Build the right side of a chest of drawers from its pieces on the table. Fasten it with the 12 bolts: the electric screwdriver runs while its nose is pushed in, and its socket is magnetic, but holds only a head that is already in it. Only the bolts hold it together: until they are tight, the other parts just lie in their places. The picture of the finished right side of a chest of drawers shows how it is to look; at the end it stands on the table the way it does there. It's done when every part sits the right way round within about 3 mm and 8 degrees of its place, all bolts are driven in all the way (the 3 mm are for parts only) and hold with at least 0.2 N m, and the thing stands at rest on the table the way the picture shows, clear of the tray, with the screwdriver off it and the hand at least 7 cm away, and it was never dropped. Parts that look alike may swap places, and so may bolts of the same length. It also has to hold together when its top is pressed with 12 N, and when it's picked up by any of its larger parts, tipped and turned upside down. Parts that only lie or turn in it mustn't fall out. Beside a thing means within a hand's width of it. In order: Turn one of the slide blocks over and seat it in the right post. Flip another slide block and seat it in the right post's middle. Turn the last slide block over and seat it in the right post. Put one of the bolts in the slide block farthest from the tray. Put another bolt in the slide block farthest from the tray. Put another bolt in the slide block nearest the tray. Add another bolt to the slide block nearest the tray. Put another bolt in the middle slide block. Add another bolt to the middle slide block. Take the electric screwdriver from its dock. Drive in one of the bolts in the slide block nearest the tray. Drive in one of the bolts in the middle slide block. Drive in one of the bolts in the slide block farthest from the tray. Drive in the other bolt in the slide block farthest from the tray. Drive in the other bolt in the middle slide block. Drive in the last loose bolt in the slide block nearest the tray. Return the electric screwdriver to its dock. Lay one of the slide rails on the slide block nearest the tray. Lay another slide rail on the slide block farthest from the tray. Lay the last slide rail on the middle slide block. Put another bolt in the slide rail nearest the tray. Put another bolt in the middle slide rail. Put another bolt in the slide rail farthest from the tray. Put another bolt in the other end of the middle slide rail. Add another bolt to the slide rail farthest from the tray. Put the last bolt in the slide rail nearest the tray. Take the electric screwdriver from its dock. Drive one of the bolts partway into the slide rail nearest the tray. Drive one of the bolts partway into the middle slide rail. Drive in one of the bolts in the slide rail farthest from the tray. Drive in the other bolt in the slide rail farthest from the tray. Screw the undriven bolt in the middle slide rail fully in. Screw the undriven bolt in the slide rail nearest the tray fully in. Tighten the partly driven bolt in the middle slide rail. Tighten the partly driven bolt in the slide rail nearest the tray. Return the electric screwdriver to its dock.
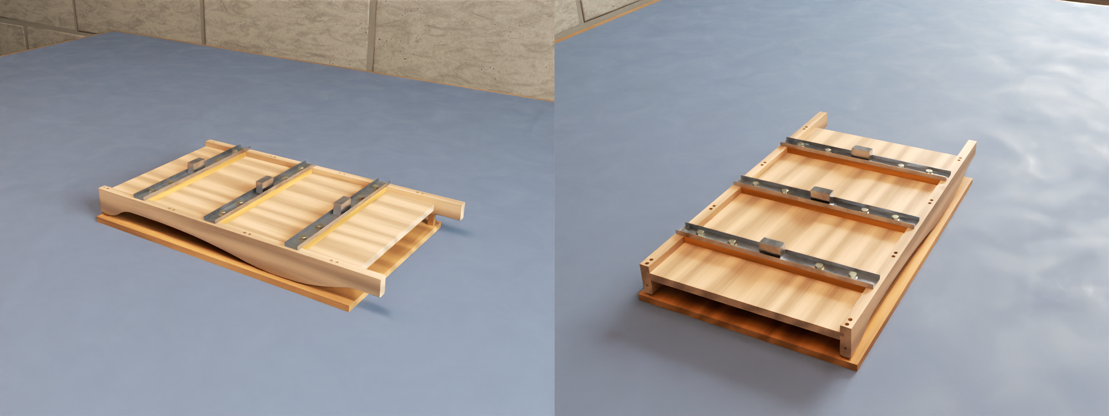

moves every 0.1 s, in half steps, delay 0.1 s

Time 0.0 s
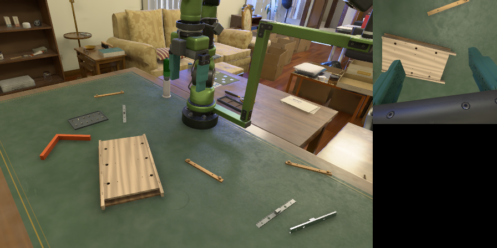C532 R507563406500600500570500428094e523510482

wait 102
R505500499500504500500
R514502496500510500500
R524514491500520500500
R533532487500532500460
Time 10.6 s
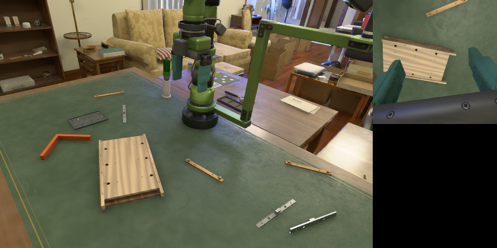C532 R509563406500600500565500424094e523510482

R538550487500544500460
R537564489500550500460
R535572488500552500460
R532576489500552500469
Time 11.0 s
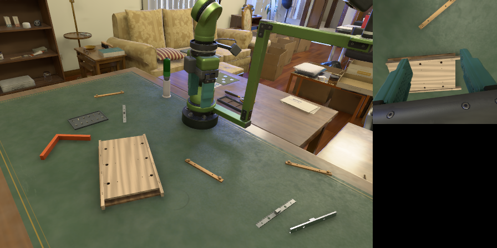C532 R517575403500600500537500407064e524510480

R531576490498552499500
R530576492498552499500
R528578491500552500500
R528576491500552500500
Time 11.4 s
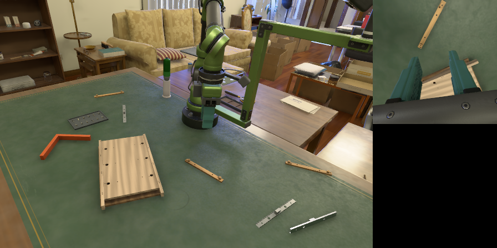C532 R523592401500600500498500400040e524511476

R529576489500552500500
R529574489500552500500
R529570489498550499500
R532564489497546501500
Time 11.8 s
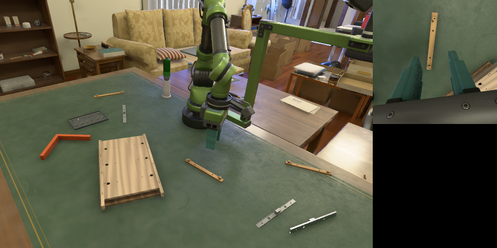C532 R530609399500600501460501408040e524513467

R528548491499534502500
R519530495500522500500
R509514496
R504504498
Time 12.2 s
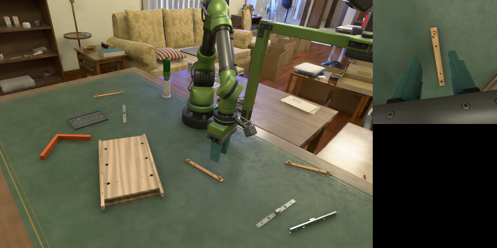C532 R535619397500600501440500420040e526516460

hold
hold
R500500500500502500500
hold
hold
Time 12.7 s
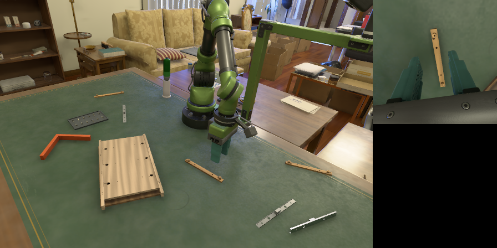C532 R535619397500600500440500420040e526516459

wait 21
R500502500502500501500
R501508498504500505500
R505522496509500512497
R509538493514500520500
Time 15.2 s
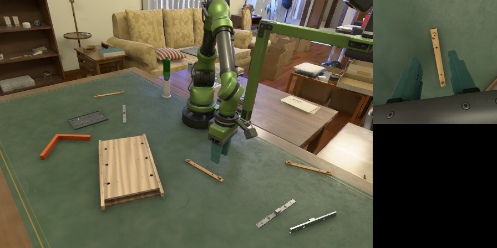C532 R535620397499600502439501420040e527517458

R511550490518502525500e525540434
R511558490518502525497e517550427
R510558492516502521500
R506550494509502512497e512540452
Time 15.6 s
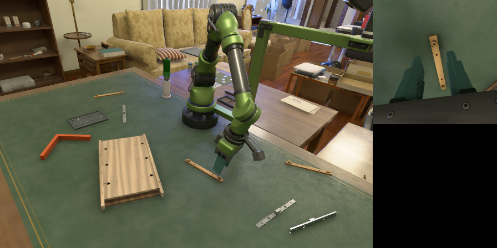C532 R537630395482597515439500421035e531525444

R505538496503500506500
R502526497501500503497
R503516499500500500500
R500508500500500500497
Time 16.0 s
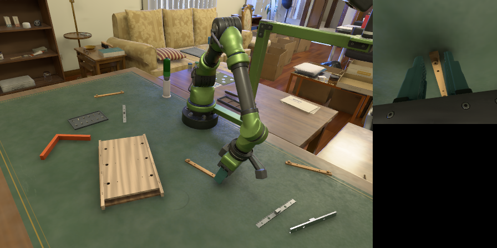C532 R538639394475595519438500421029e534532437

R500504500
R500502500500500500497
hold
R500500500501500498497
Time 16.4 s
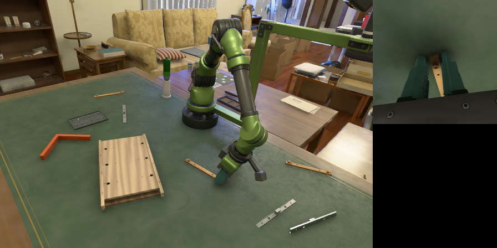C532 R539640394475595519438500422023e534532436

hold
R500500500500500500497
hold
R500500500500500500497
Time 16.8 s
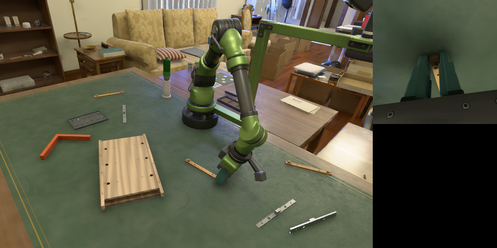C532 R539640394476595520438501422017e534532436

hold
R500500500500500500497
hold
R500500500500500500497
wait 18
R500496500
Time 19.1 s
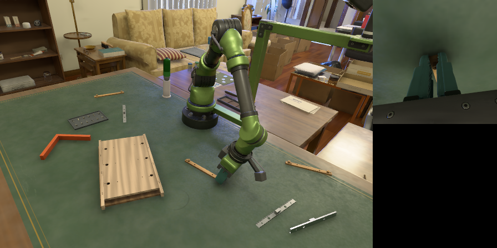C532 R539640394476595520438501422012e534532436

R500490500
R497478501497496498500
R495468501494490494500
R492462502491478488500
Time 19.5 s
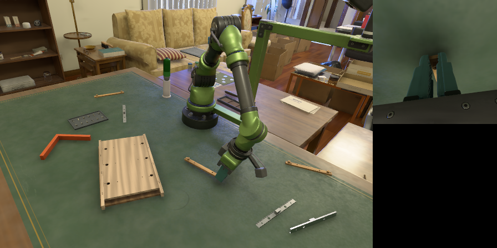C532 R538637394477596518440500420012e533531438

R487462502488466481500
R485466503490458478500
R486468504491454476500
R488468505494450475500
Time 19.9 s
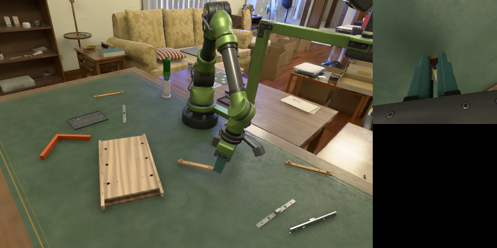C532 R535629394488599505463500407012e527523447

R486470504497450477500
R485470503498448480500
R485470503498446483500
R485470505502446485500
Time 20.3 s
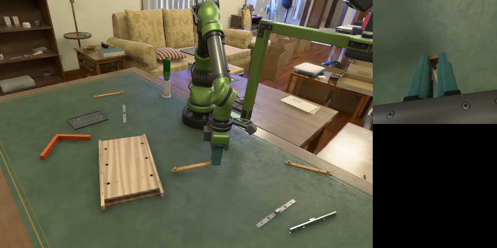C532 R532622395504600500502500400012e519518455

R484470504504446486500
R483472506505446487500
R483472506506446485500
R482474508508446486500
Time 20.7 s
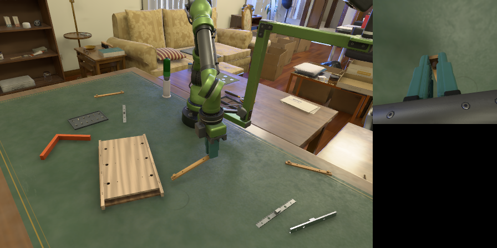C532 R529615396513599507541501409012e514518458

R480474507509446489500
R482476508509446489500
R481478509512446488500
R481478512513446489500e476516481
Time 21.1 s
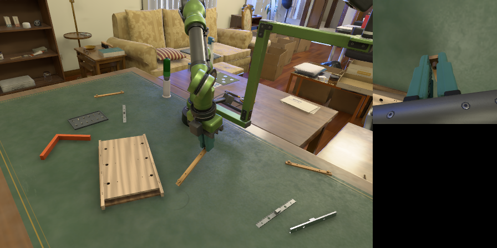C532 R524610398517597519574500433012e509519457

R479478513514448492500
R479480513513448494500
R479484513515446495500
R478486515516446496500
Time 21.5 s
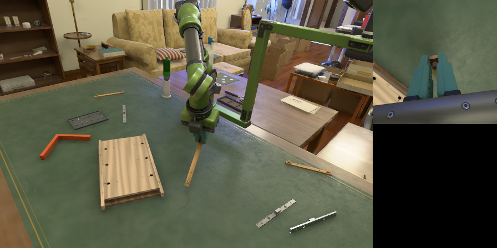C532 R520605401512593535595500468012e505522453

R478486515518448497500
R478488515522450499500
R476492516527452502500
R478494515532454505500
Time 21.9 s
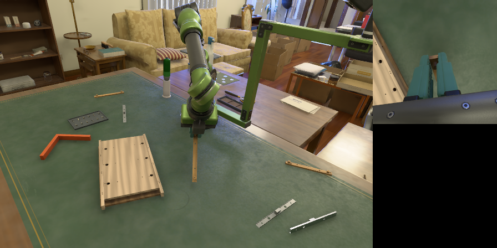C532 R515602403499587549600500502012e505525448

R479494516535458507500
R479496516538460511500
R480498514539462513500
R480500514538462518500
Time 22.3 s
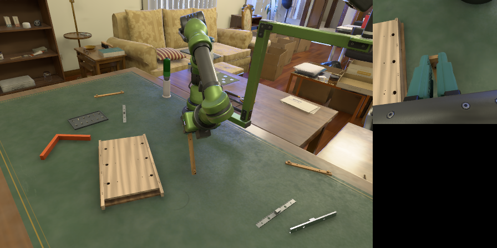C532 R510601407473569568593500537012e510531439

R478500515537464520500
R479502516535464523500e560516477
R480504514536466526500e576516482
R480504511535468527500
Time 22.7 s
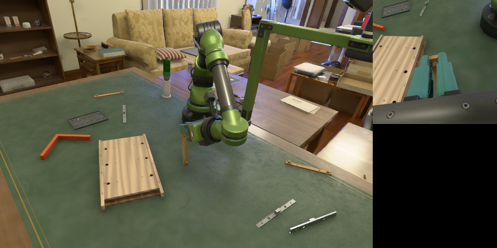C532 R506602410445542572579500561012e521535433

R480504511530470527500
R482506510522478522500
R486506508512486514500
R493504505
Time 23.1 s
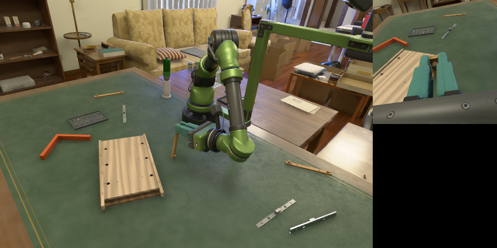C532 R502603413427518566567500574012e532539430

R497502501501498503500
hold
hold
hold
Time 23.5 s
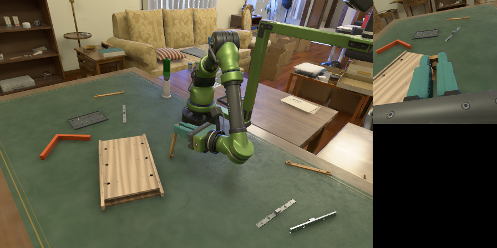C532 R501603413425514564565500576012e533540429

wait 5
R499504502
R499506502
R497510501
R501512498499500497500
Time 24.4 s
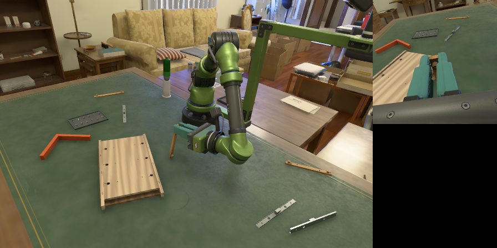C532 R501604413425514564565500576012e532540429

R507510492498500496500
R514510488494500494500
R523512481491500488500
R530516476485500482500
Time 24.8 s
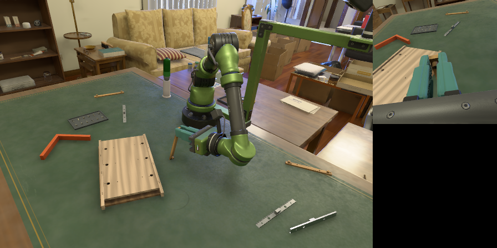C532 R503606411425518564565500576013e532541428

R536522470477500472500
R538528467470500464500
R535532467466500459500
R534532469464500458500
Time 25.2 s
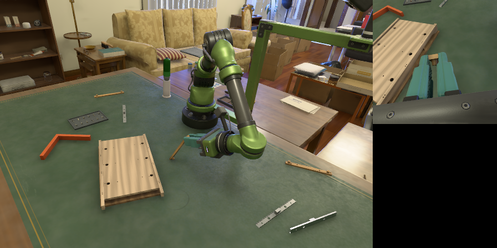C532 R511611405432545558565500576013e528539429

R532534473463500457500
R530536473463500457500
R526538476464500458500
R525538477464500458500e435484532
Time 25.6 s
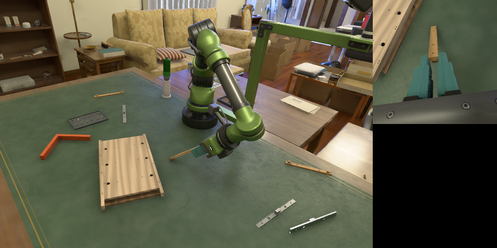C532 R517617399448574544564500576013e516535434

R527540478463500457500
R526544480463502457500
R522548483464502458500
R517550487469500461500
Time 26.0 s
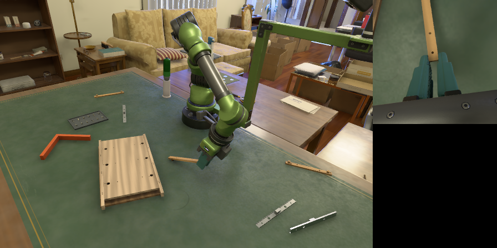C532 R523627394478596518565501576013e503532440

R512544491478500471500
R507534495485500482500
R505528496490500489500
R504526498492500493500
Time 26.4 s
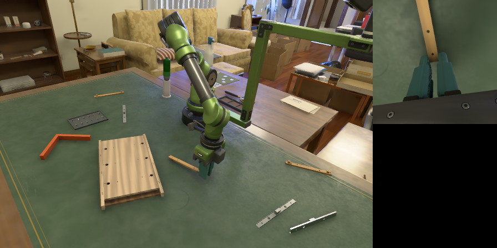C532 R525636392497600503565500576013e494533444

R501520498496500495500
R500512500
R500506500498500499500
hold
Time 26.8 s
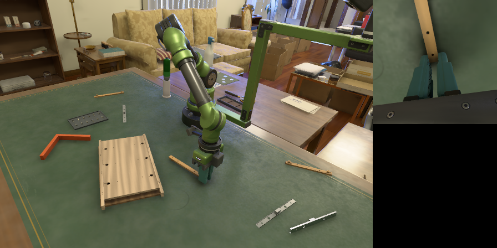C532 R525639392500600500565500576013e492535443

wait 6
R500500500500500500516
hold
hold
hold
hold
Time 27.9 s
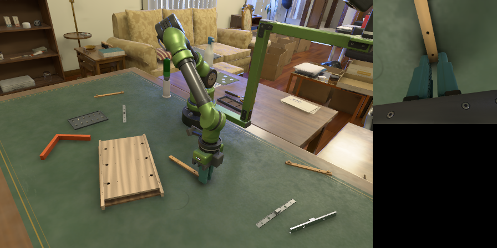C532 R525640392500600500565500576019e492535444

hold
R500498500
R500494500
R496484502
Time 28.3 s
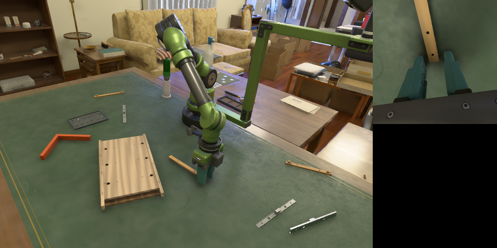C532 R525639392500600500565500576029e492535444

R488472509
R474462520e486478540
R459460534
R448466546
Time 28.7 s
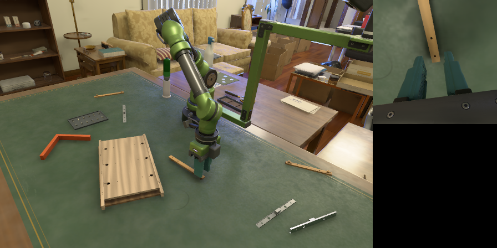C532 R521633395500600499565501576029e491531449

R444478548
R449490544
R463498532
R480502518
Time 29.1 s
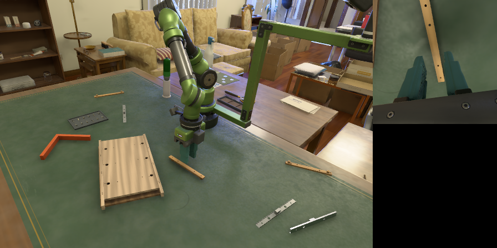C532 R510628405500600499565501576029e488525462

R491502507
hold
R500500500
hold
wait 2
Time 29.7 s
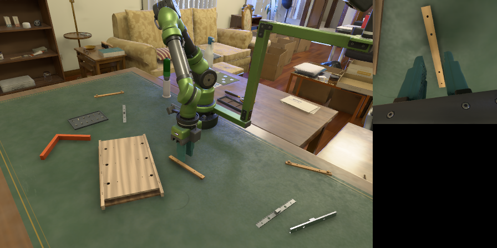C532 R508629407500600500565500576029e488524465

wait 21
R500504500
R501512498
R504524498500500500497
R507534495500498500507
